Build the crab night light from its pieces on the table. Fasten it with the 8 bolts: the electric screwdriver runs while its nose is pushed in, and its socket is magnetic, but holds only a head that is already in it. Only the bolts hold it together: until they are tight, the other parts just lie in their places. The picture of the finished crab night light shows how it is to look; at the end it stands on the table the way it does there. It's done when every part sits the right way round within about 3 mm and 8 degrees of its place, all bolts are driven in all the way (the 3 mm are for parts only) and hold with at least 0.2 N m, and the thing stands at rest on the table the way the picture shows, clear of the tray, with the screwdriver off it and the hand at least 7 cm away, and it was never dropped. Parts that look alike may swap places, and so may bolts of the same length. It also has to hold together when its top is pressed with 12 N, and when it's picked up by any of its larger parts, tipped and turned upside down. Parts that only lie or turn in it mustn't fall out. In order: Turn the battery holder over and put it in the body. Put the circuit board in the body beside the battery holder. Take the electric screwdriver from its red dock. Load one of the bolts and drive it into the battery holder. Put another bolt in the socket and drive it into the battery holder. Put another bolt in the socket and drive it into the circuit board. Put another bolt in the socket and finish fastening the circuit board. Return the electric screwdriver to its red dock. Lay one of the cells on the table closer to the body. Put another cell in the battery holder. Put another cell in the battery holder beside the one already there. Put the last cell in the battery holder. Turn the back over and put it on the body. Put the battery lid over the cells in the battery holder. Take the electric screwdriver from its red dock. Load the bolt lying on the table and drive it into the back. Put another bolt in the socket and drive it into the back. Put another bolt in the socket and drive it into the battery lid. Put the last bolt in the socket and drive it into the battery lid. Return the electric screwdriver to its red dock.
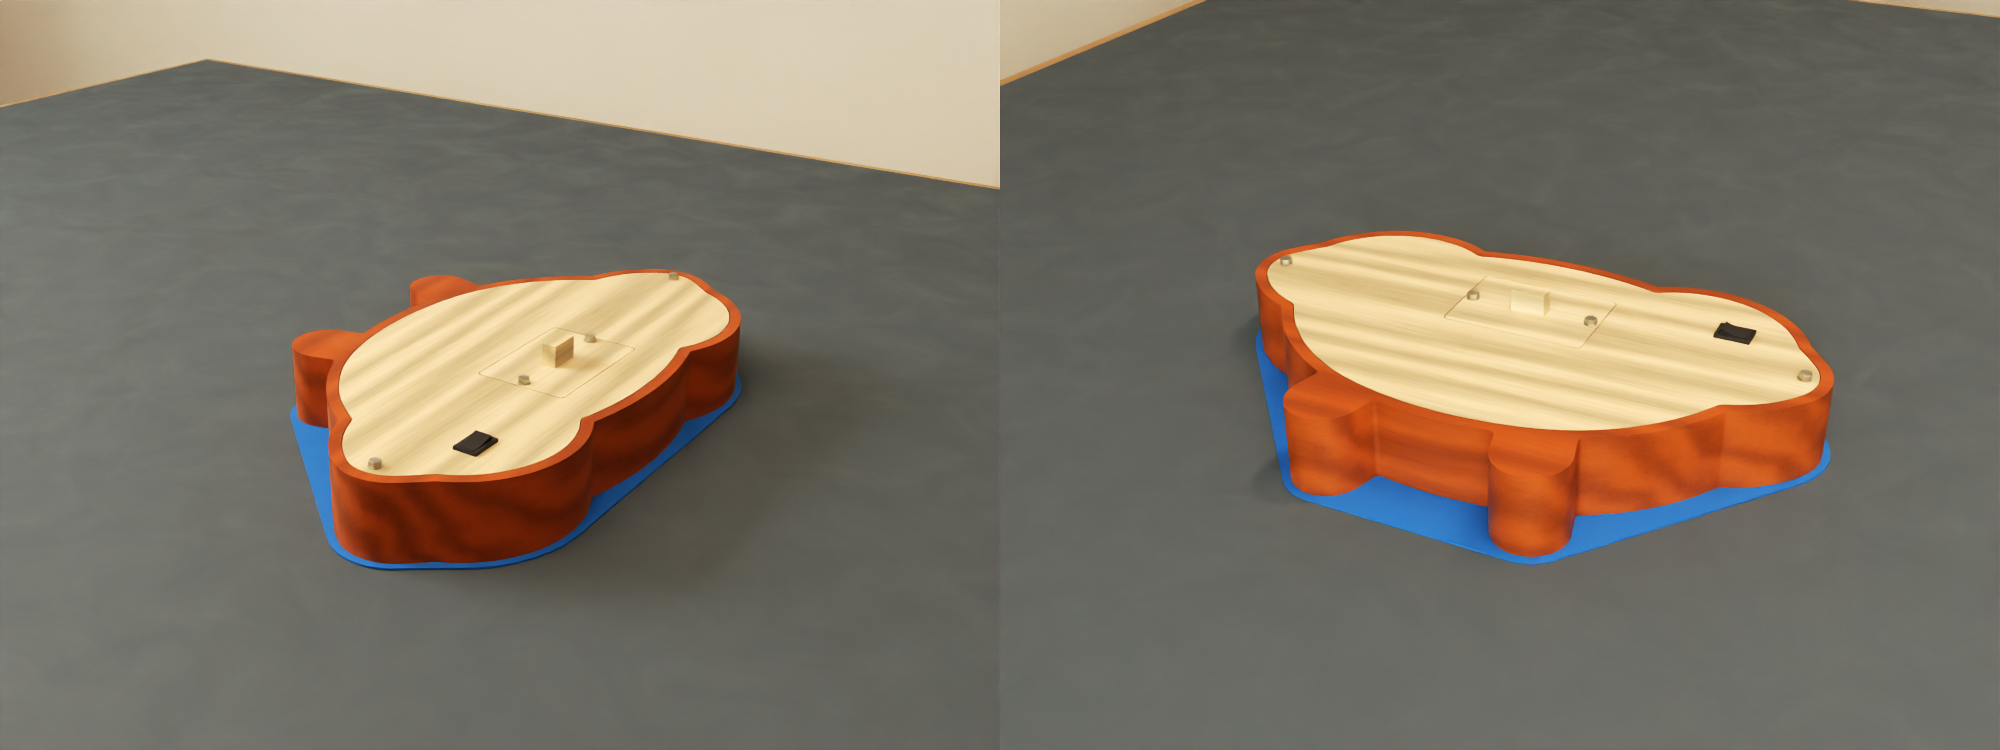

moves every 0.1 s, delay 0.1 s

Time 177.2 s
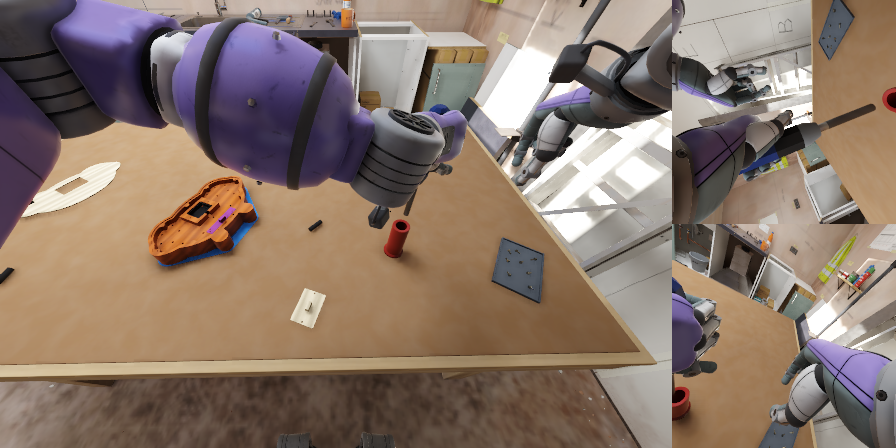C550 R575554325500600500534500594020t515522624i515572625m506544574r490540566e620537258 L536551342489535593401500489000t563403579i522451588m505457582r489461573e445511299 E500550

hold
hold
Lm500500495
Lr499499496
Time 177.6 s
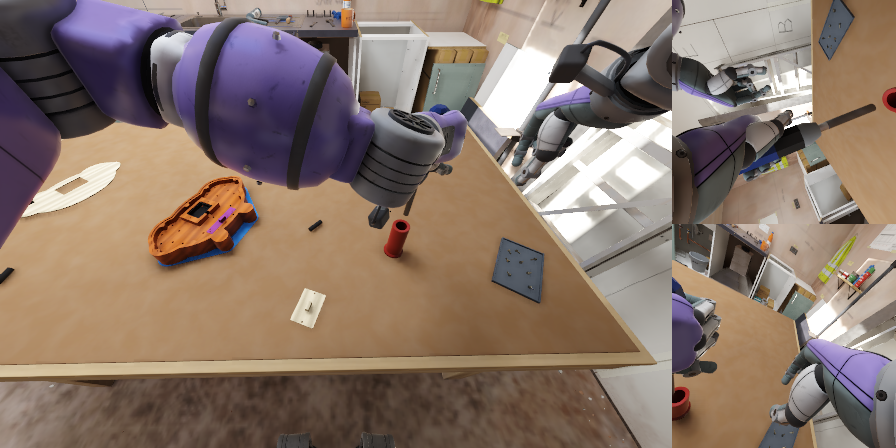C550 R575554325500600500534500594020t515522624i515572625m506544574r490540566e620537258 L536551342489535593401500489000t563403579i522451587m505457582r489462573e445511299 E500550

hold
Lm500500495
Lr500499496
Li500502496
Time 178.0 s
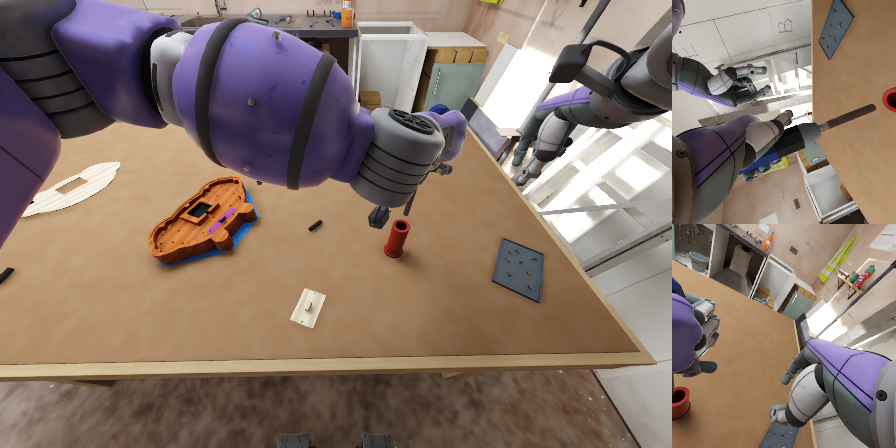C550 R575554325500600500534500594020t515522624i515572625m506544574r490540566e620537258 L536551342489535593401500489000t563403579i522452587m505457581r488462572e445511299 E500550

Lm500500495
Lr500499496
hold
Lm500500495
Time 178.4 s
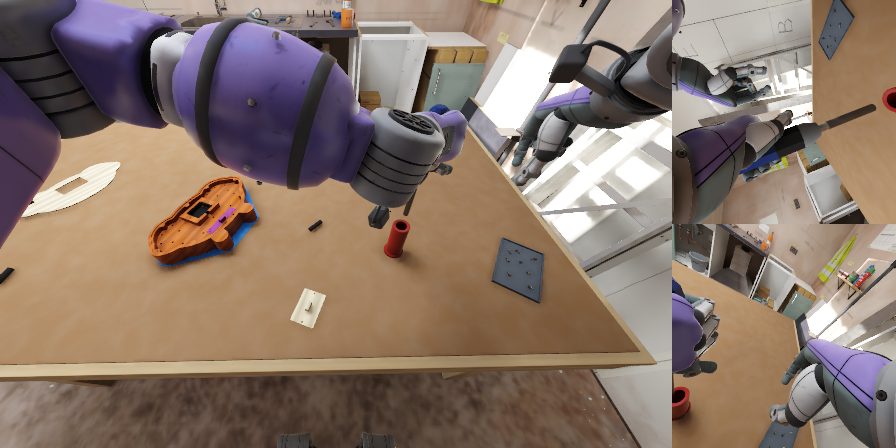C550 R575554325500600500534500594020t515522624i515572625m506544574r490540566e620537258 L536551342489535593401500489000t563403579i522452587m505458581r489463572e445511299 E500550

Lr500499496
hold
Lm500500495
Lr499499495
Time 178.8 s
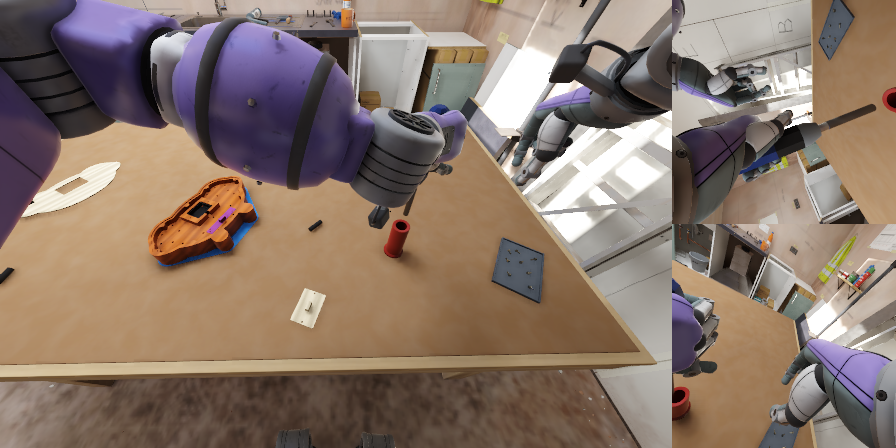C550 R575554325500600500534500594020t515522624i515572625m506544574r490540566e620537258 L536551342489535593401500489000t563403579i522452587m505458581r489463571e445511299 E500550

hold
hold
Lm500500495
hold
B502496500
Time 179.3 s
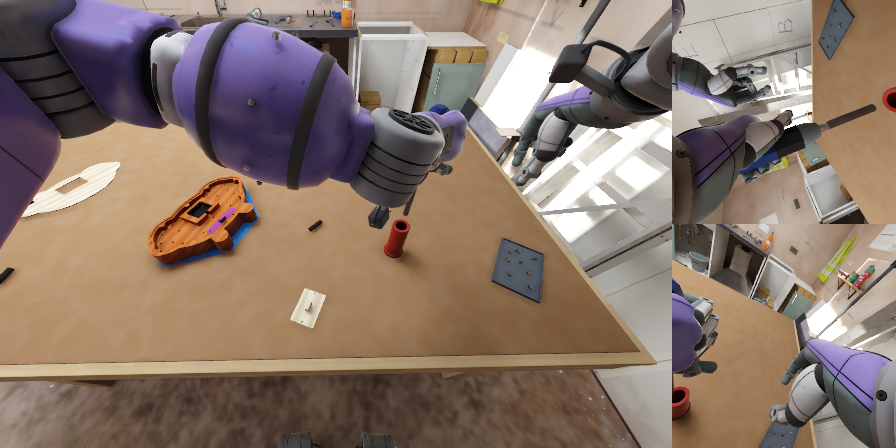C550 R575554325500600500534500594020t515522624i515572625m506544574r490540566e620537258 L536551342489535593401500489000t563403579i522453587m505459581r489464571e445511299 E500550

Li500501496 B507488500
B511481500
B512479500
B509484500
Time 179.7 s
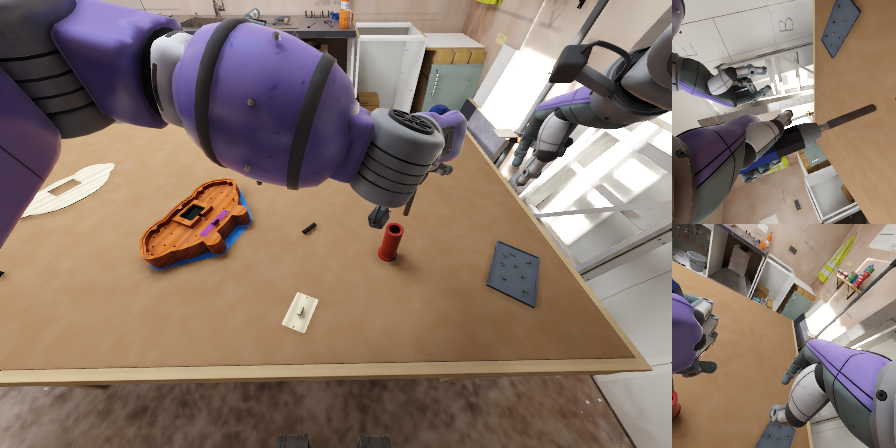C550 R575555327500600500534500594020t515522624i515572625m506544574r490540566e619538258 L536552344489535593401500489000t563403579i522453587m505459581r489464571e444512300 E500550

hold
hold
hold
hold
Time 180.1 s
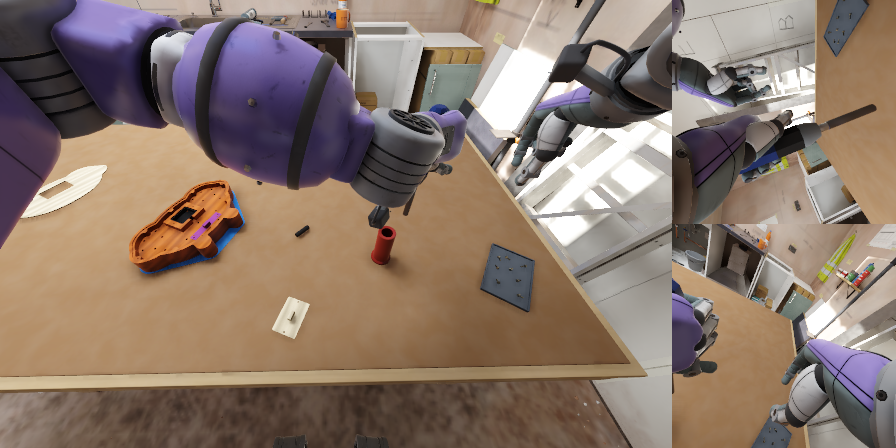C550 R574556327500600500534500594020t515522624i515572625m506544574r490540566e619539259 L535553343489535593401500489000t563403579i522453587m505459581r489464571e444512301 E500550

hold
hold
hold
hold
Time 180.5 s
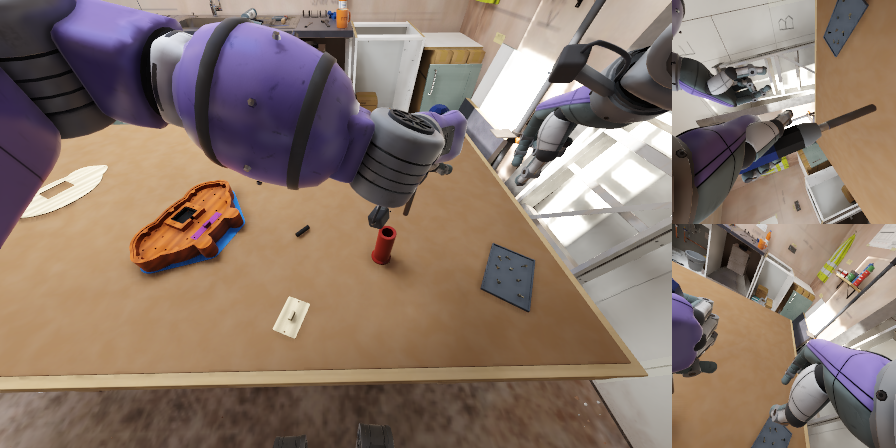C550 R574556327500600500534500594020t515522624i515572625m506544574r490540566e619539259 L535553343489535593401500489000t563403579i522453587m505459580r489464571e444512301 E500550

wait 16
Rt500495501i500507501
Rt500483502i500519502
Rt500472500i500528500
Rt500471498i500526498
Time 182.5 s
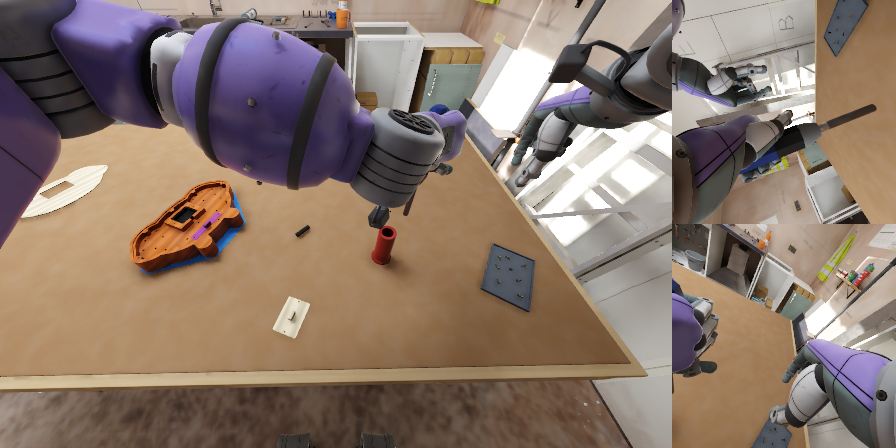C550 R574556327500600500534500594030t515517625i515579627m506544574r490540566e619539259 L535553343489535593401500489000t563403579i522453587m505459580r489464571e444512301 E500550

Ri501516497
hold
hold
hold
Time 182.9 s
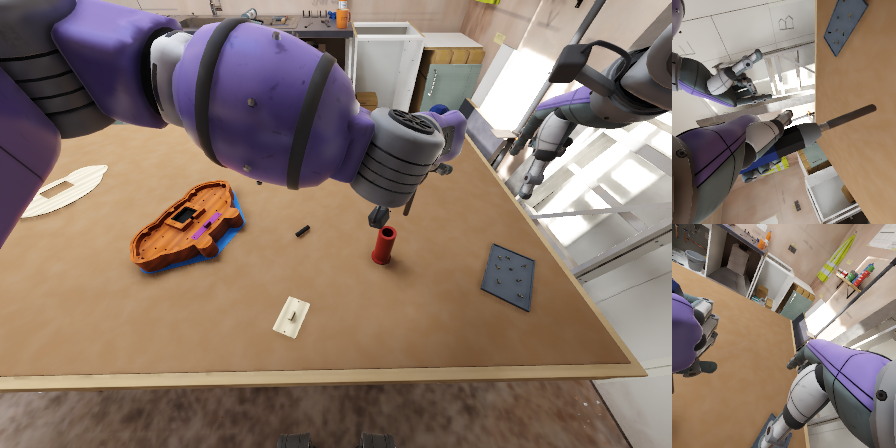C550 R574556327500600500534500594069t515490624i515604624m506544574r490540566e619539259 L535553343489535593401500489000t563403579i522453587m505459580r489464571e444512301 E500550

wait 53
Rt500506502i499492502 L499499500
R504505499500499500500t500512502i499486502 L493499501500499500500
R509512498500498500500t500515500i499483497 L484499502500497500500
R516519495500497500500i500488494 L473499503499495500500
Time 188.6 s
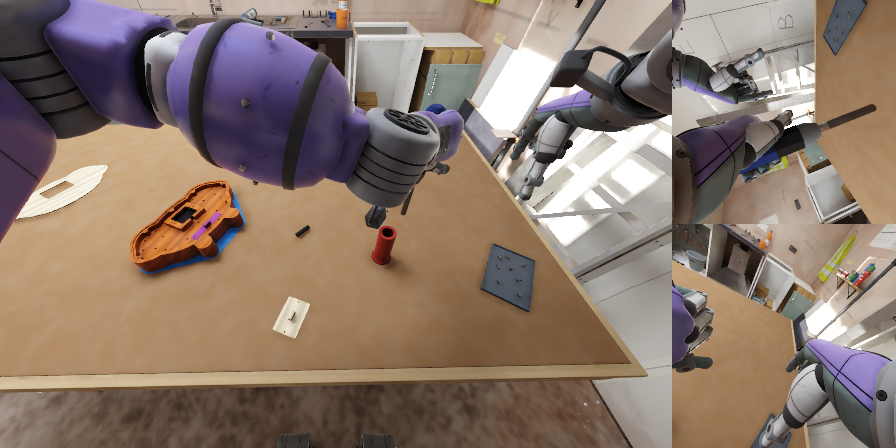C550 R576558326500600500534500594058t515496625i515595626m506544574r490540566e620539258 L532553344488534593401500488000t563403579i522453587m505459580r489464571e443512301 E500550

R521524493500495500500t500507494i500490487 L465499504499493500500e476497495
R524528492500494500500t500508489i501489485 L459498505500492500500
R526532492500494500500t501511484i502489489 L456497505500491501500
R527535492500494500500t501511487i502490495 L455498505499491501500e471496489
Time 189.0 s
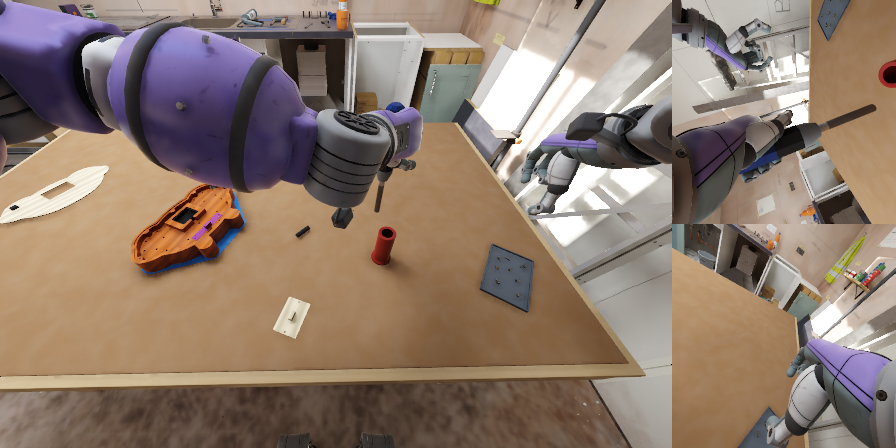C550 R585570324500600499526501596037t515509617i515578610m506544574r490540566e625536244 L516553346479534591403500477000t563403579i522453587m505459580r489464571e433513299 E500550

R527534492501494500500t501512492i501491499 L456497505499491500500
R527533492501494501500t501510497i501488500 L455497504500491500500i500501496e470498486
R528534491500494501500t501511499i501489500 L452497504500491501500
R528535491500494500500t501508500i501495500 L453498504499491501500e470499483
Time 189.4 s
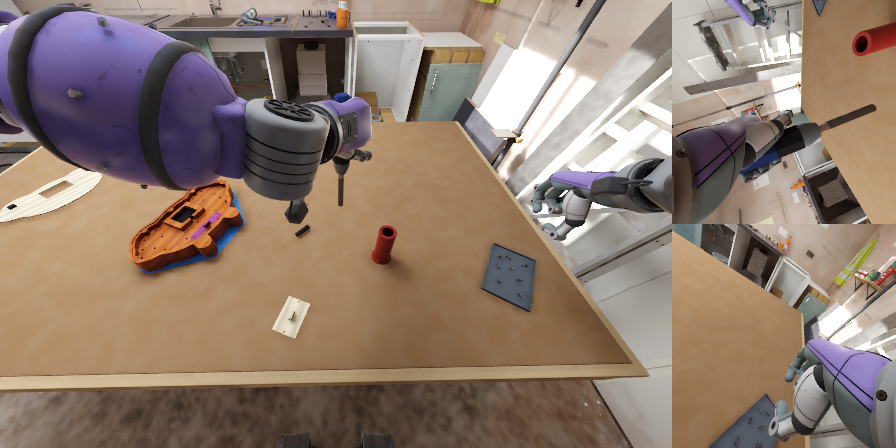C550 R597583320500600500517500598017t517523606i517566608m506543574r490540566e627527230 L496551347467534588406499465000t563403579i522453587m505459580r489464571e419511293 E500550

R527535491500494500500i501496500 L455496504500491500500
R527534491500494500500t500506500i500498500 L456498505500491500500e474500482
R526533491500494500500t500497499i501495498 L455500505499491501500
R525530492501494500500t500503497i501491496m500500498r500500497 L458499505500491500500
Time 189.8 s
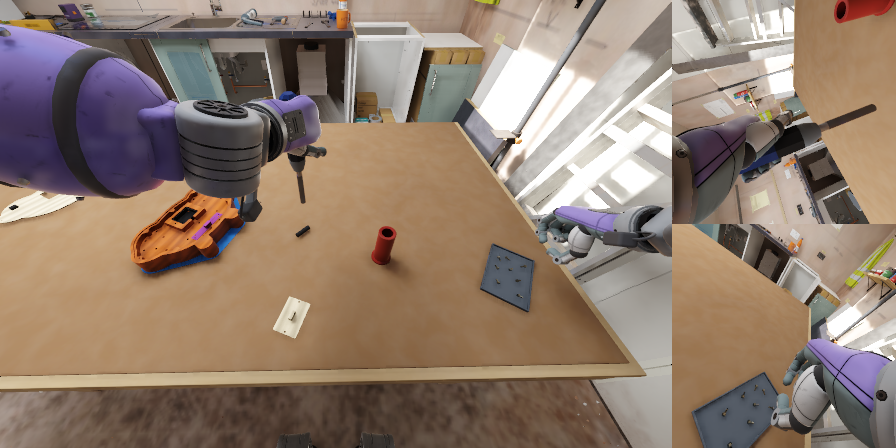C550 R609600316500600499508501600006t517532607i518560608m506543574r490540566e627523225 L475551349455534583412498453000t563403579i522453587m505459580r489464571e406512285 E500550

R522528493501495500500t501509495i502488493m500500497 L462501505499492500500
R517521495500497500500t501512495i502490494m500500497r500500497 L471500505499494500500e486501486
R511514497500498500500t500498502i499507503m500500502r500500502 L481499503500496500500
R507507499t500496503m500500502 L490499501
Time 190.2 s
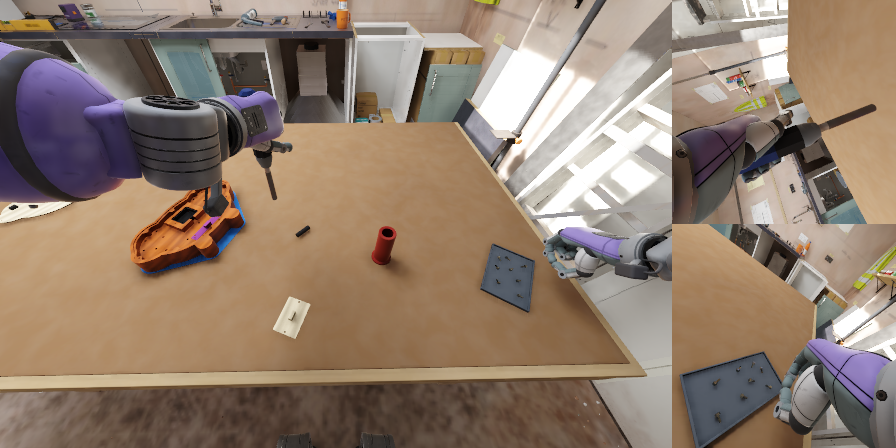C550 R617610314499600500502500600000t518538603i520550603m506543571r490540563e627524226 L461551351448534578416498445000t563403579i522453587m505459580r489464571e397513278 E500550

Rt500496504m500500502 L497499500500499500500
Rm500500501
hold
Rm500500501
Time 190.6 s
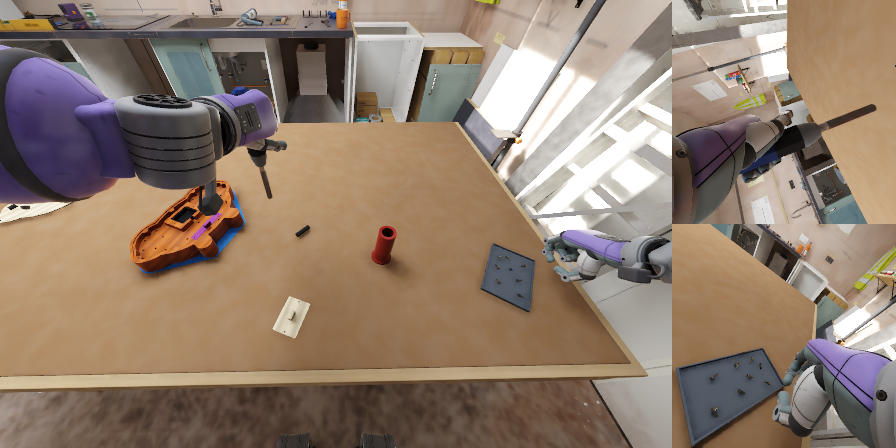C550 R618611313500600500501500600003t518534607i519560607m506543574r490540566e627524226 L459551351446534577418498443000t563403579i522453587m505459580r489464571e396513277 E500550

hold
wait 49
R500503502500503500500
R499508506500507500500
R499512510500510500500
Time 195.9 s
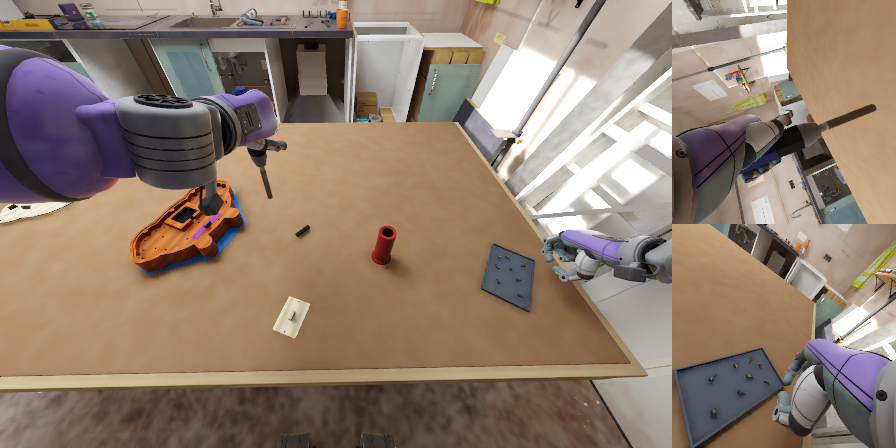C550 R618612314500600500504500600003t518534607i519560607m506543574r490540566e627525226 L459551351446534577418498443000t563403579i522453587m505459580r489464571e396513277 E500550

R500514512500513500500
R500513511500512500500
R500511509500510500500
R501507505500506499500
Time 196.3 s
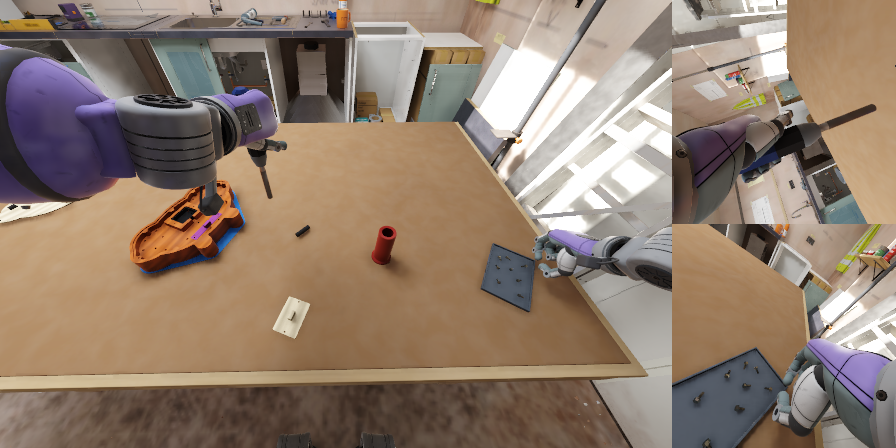C550 R618618319499600500521501598003t518534607i518560607m506543574r490540566e627531230 L459551351446534577418498443000t563403579i522453587m505459580r489464571e396513277 E500550

hold
hold
R499500500500500500500
hold
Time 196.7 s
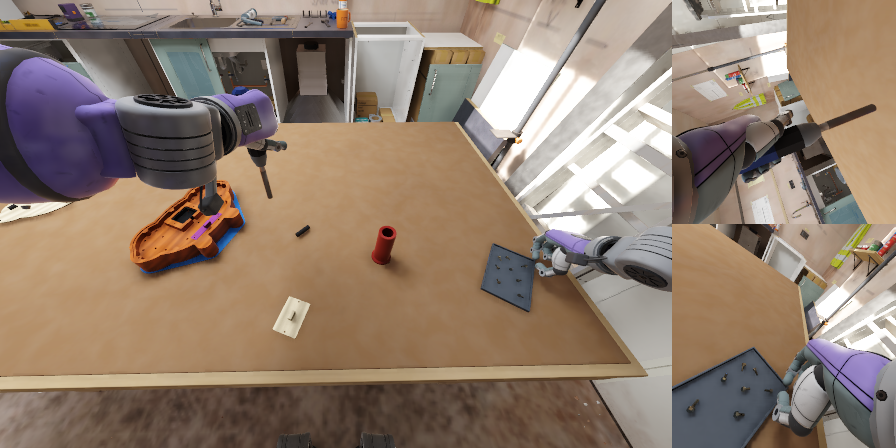C550 R618619320500600500525500597003t518534607i518560607m506543574r490540566e627534232 L459551351446534577418498443000t563403579i522453587m505459580r489464571e396513277 E500550

R500500500
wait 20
R498501500
R493505501500498500500
R490508501
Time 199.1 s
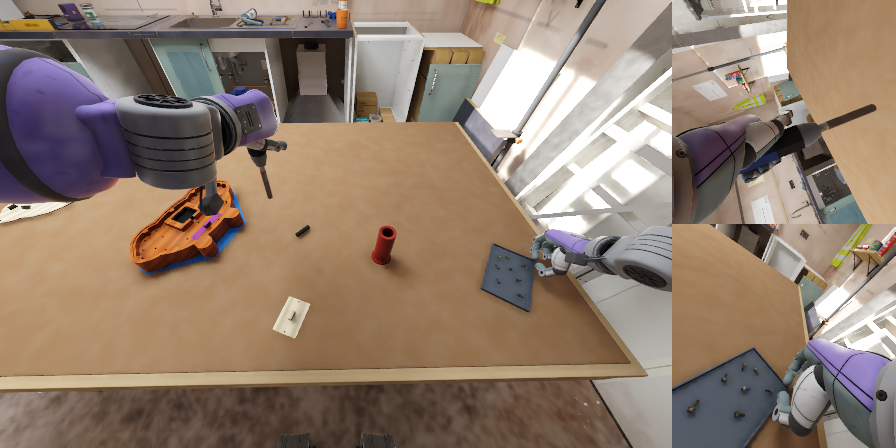C550 R618619320500600500525500597003t518534607i518560607m506543574r490540566e627534232 L459551351446534577418498443000t563403579i522453587m505459580r489464571e396513277 E500550

R491508502500498500500
R494507502
R497508501500499500500
R499507501
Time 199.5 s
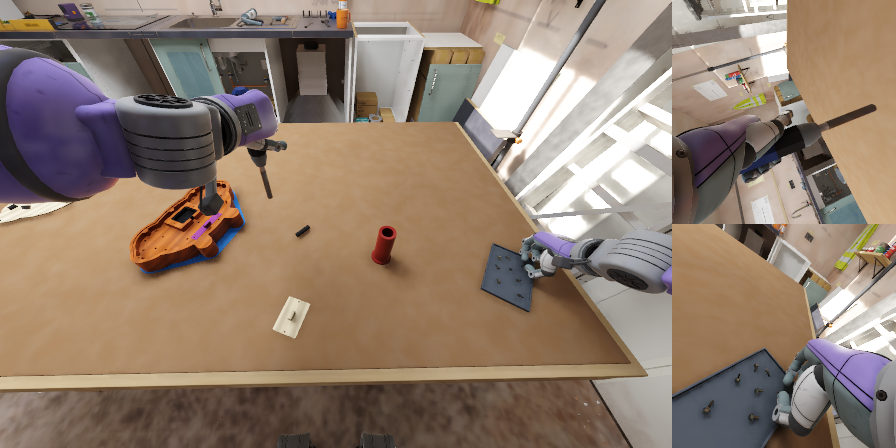C550 R614622320500600500522500598003t518534607i518560607m506543574r490540566e627537233 L459551351446534577418498443000t563403579i522453587m505459580r489464571e396513277 E500550

hold
R500501500
hold
Ri499501501
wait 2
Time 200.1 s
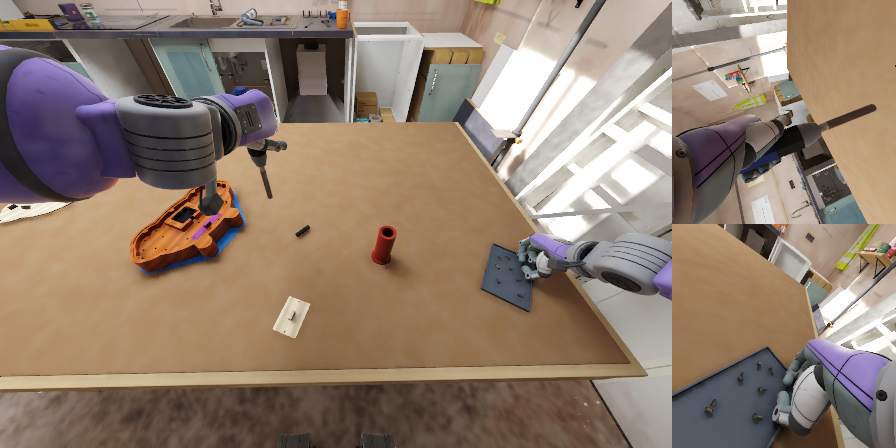C550 R614624321500600500521500598003t518534607i518559607m506543574r490540566e626538234 L459551351446534577418498443000t563403579i522453587m505459580r489464571e396513277 E500550

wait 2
R501501500
Rt500502500i500499501
Rt500505500i501496501
Ri501495500
R501501500i501495500
Ri500495500
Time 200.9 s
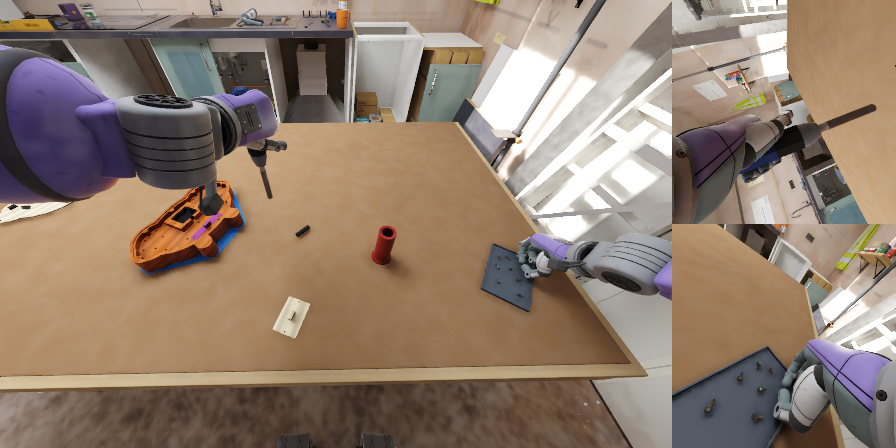C550 R614624321500600500521500598000t518538607i519556608m506543574r490540566e626538234 L459551351446534577418498443000t563403579i522453587m505459580r489464571e396513277 E500550

Rt500501500i500496500
Rt500503500
Rt499504499
Rt500501498i501498498
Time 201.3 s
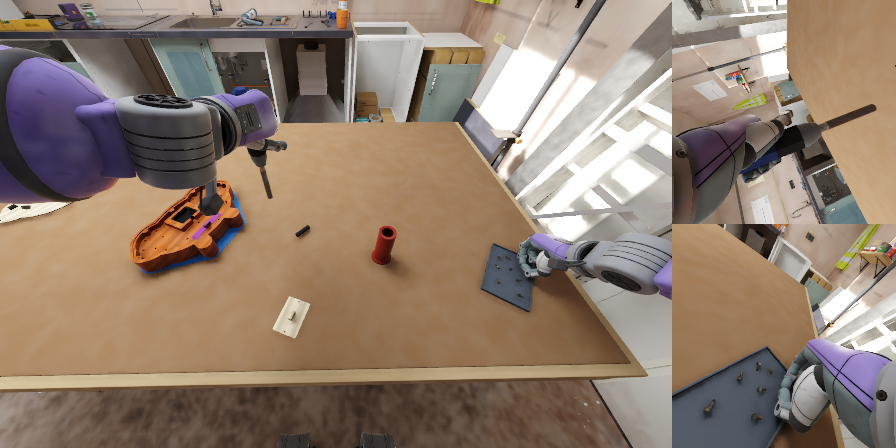C550 R614624321500600500521500598000t518539607i519552608m506543574r490540566e626538234 L459551351446534577418498443000t563403579i522453587m505459580r489464571e396513277 E500550

Rt500501498i501497498m500500497r500500498
Rr500500497
Rt500502499m500500497
Rm500500497r500500497
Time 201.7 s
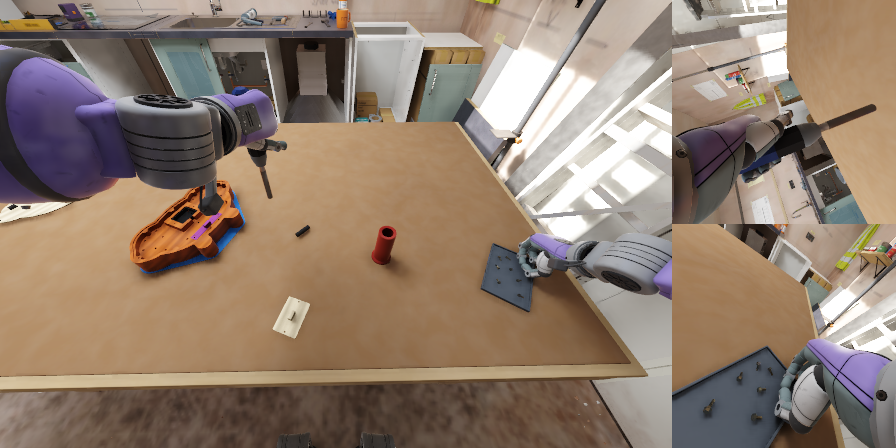C550 R614624321500600500521500598000t518539606i520552608m506543571r490540564e626538234 L459551351446534577418498443000t563403579i522453587m505459580r489464571e396513277 E500550

Rm500500497
Rr500501498
Rm500501498r500501498
hold
hold
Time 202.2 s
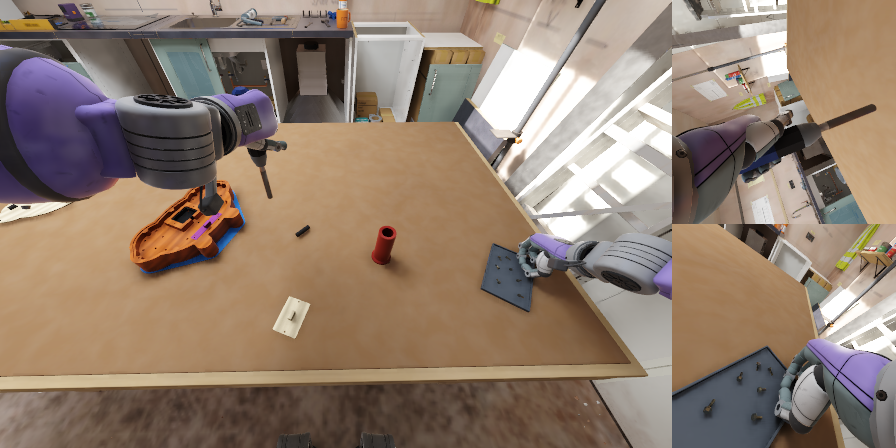C550 R614624321500600500521500598000t518539606i520552608m506544567r490541560e626538234 L459551351446534577418498443000t563403579i522453587m505459580r489464571e396513277 E500550

R500499500
R500498500
R500496500
R501496500
R501496500t501502499
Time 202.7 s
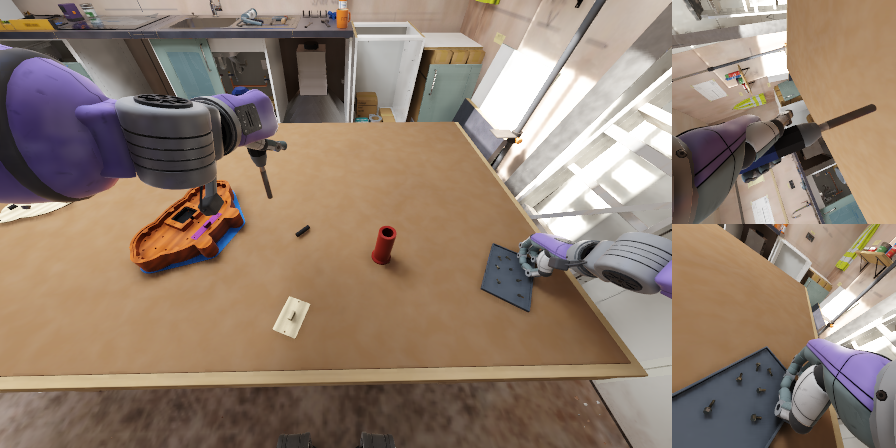C550 R614623321500600500521501598000t518539606i520552608m506544567r490541560e627537234 L459551351446534577418498443000t563403579i522453587m505459580r489464571e396513277 E500550

hold
R500499500
hold
hold
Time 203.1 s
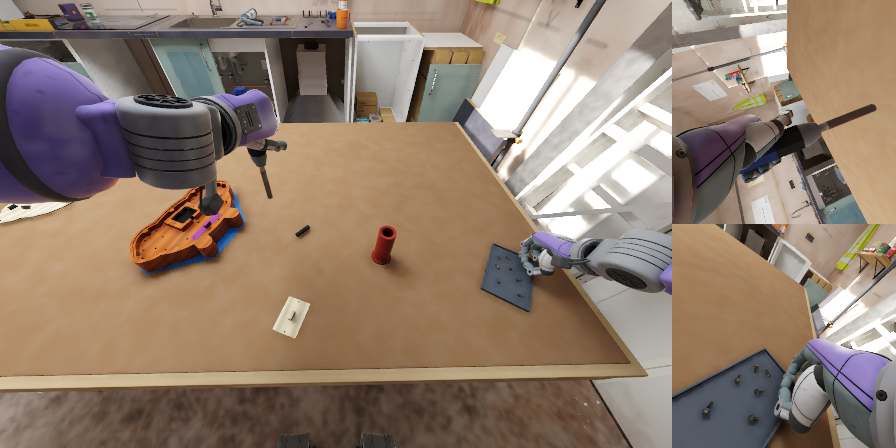C550 R614622321500600500521500598000t518539606i520552608m506544567r490541560e627537234 L459551351446534577418498443000t563403579i522453587m505459580r489464571e396513277 E500550

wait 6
Ri500497498
hold
hold
hold
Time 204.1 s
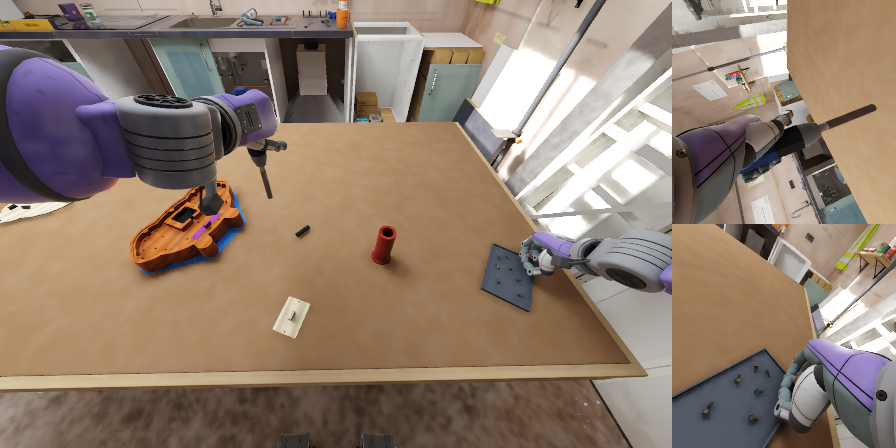C550 R614622321500600500521500598000t518539606i519552608m506544567r490541560e627537234 L459551351446534577418498443000t563403579i522453587m505459580r489464571e396513277 E500550

hold
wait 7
R500499500t500504498i501495497
R500495500t501509495i502491494
R498490500t502514492i503487491m500500499r500501499
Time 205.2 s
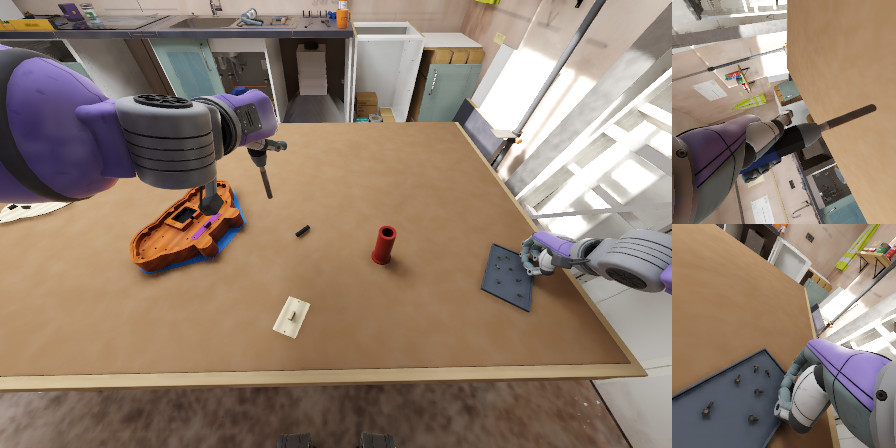C550 R614622321500600499521501598000t518539606i519552608m506544567r490541560e627537233 L459551351446534577418498443000t563403579i522453587m505459580r489464571e396513277 E500550

R494487501t502515491i503486490m500500497r500501498
R488483502r500501497
R480478503m500500497
R475473504501498500500m500501498
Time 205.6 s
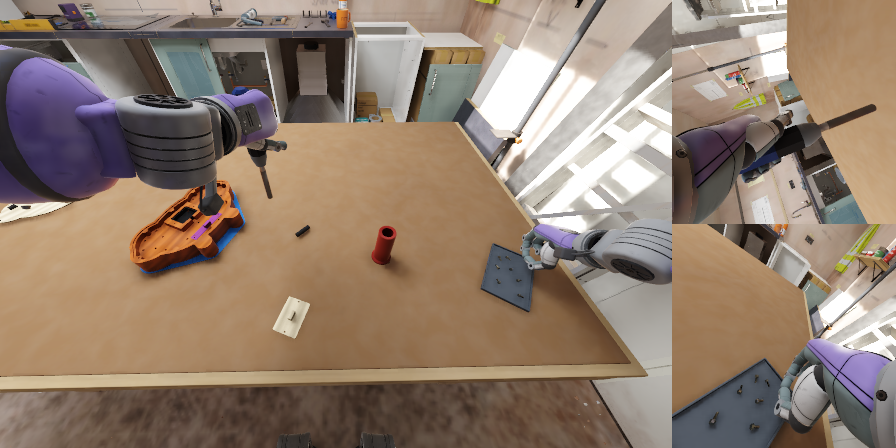C550 R611615321500600500521500598000t518539606i519552608m506544564r490542557e627535233 L459551351446533577418498443000t563403579i522453587m505459580r489464571e396513277 E500550

R472472504502494499500
R471473504502490498500r499501499
R474474503503486498500
R476477500504484497500
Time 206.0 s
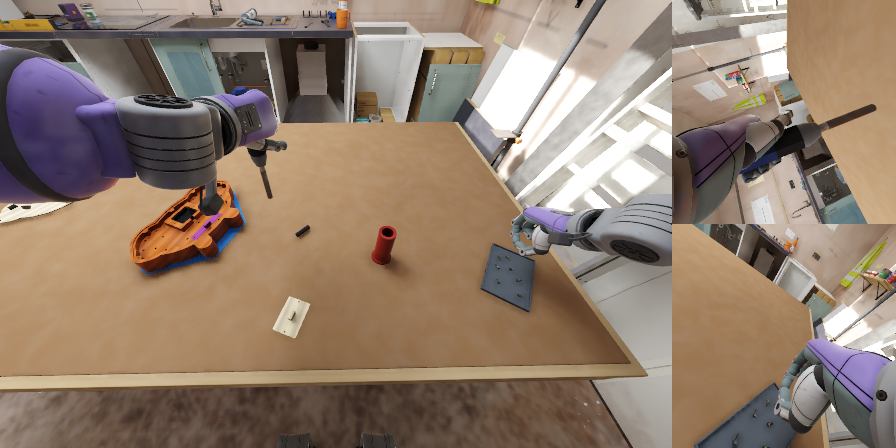C550 R599603323502600503511497599000t518539606i519552608m506545563r490543556e627533233 L459551351446533577418498443000t563403579i522453587m505459580r489464571e396513277 E500550

R477478500504483497500
R476479501504483497500
R476478501504483497500
R477478500504482497500
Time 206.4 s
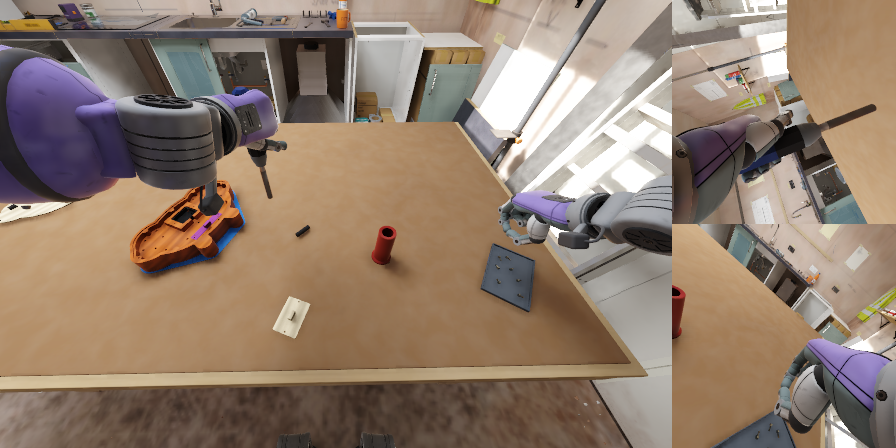C550 R588594324505599510485491598000t518539606i519552608m506545563r489544556e627531232 L459551351446533577418498443000t563403579i522453587m505459580r489464571e396513277 E500550

R477477500505482497500
R477478500505483497500
R474482501504483497500
R471486502504483497500i503486489
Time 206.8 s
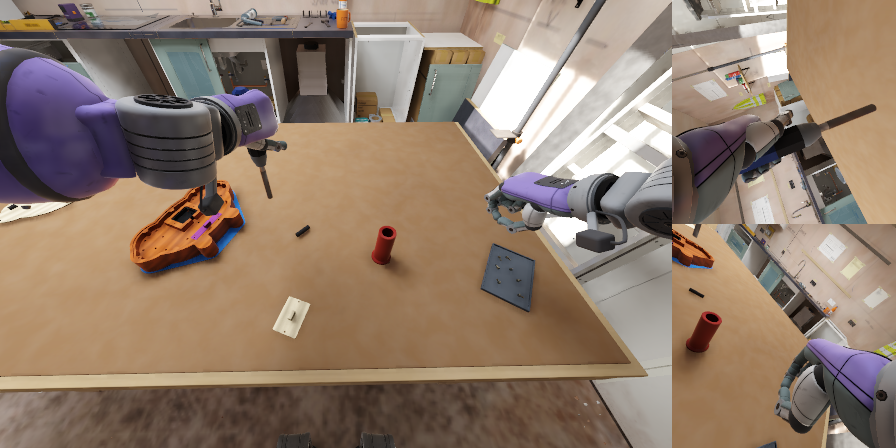C550 R578584324507598519459486590000t518539606i519552608m506545563r489544556e627530232 L459551351446533577418498443000t563403579i522453587m505459580r489464571e396513277 E500550

R468492501504483497500
R466497501504482497500
R467498501505483497500e496512518
R466499501505483497500
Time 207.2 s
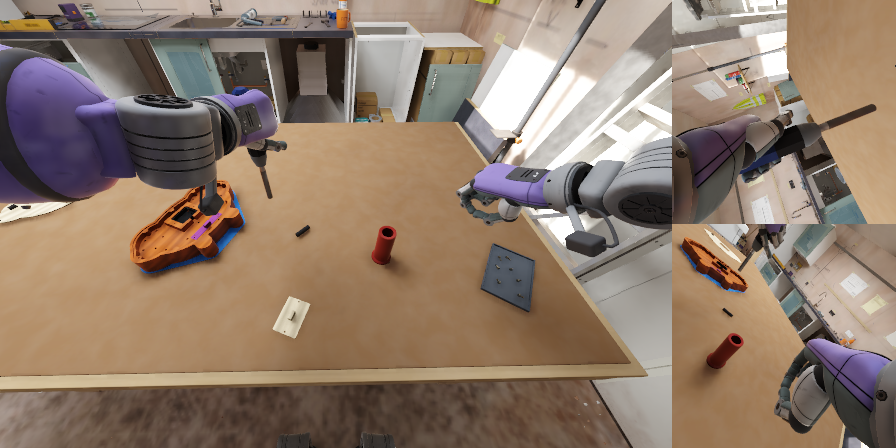C550 R564581325506596526436483575000t518539606i519552608m506545563r489544556e626535237 L459551351446534577418498443000t563403579i522453587m505459580r489464571e396513277 E500550

R466499501504483497500
R465500501504483497500
R464500501505482497500
R465500501504483497500 L500500500499501499500
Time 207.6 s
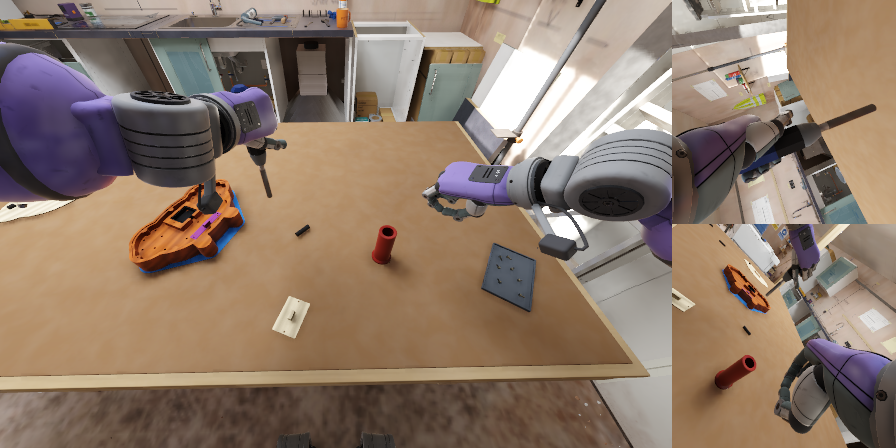C550 R551581325503594534418482555000t518539606i519552608m506545563r489544556e626542245 L462551351446533577417498444000t563403579i522453587m505459580r489464571e399514277 E500550

R465500502504483496500 L502500502498502497500
R466500502505483496500 L503500504497503495500
R466501501505483497500 L506501507495506493500e497498496
R467501501504483497500 L509501509494508491500
